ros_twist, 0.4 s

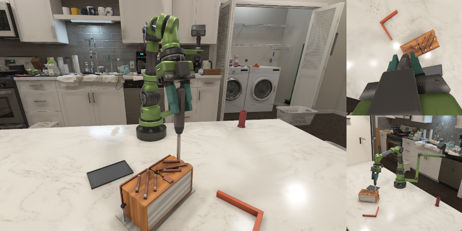R 377 -241 286, 32 -12 -94, -33 -95 1, 33. Camera 634 -599 417, -59 74 -33, 78 62 0

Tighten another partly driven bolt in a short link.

twist: {linear: {x: 0.022, y: -0.028, z: 0.030}, angular: {x: 0.00, y: 0.00, z: 0.00}}
gripper: {position: 0.023}
